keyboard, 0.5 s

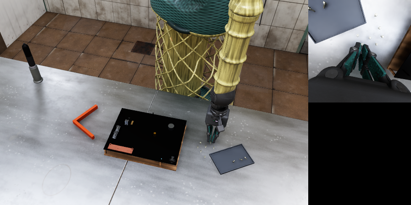R 236 971 730, -2 100 -4, -95 -1 30, 7. Base. Camera 1762, 0 73 69, 100 0 0

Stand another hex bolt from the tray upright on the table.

> f3 w1
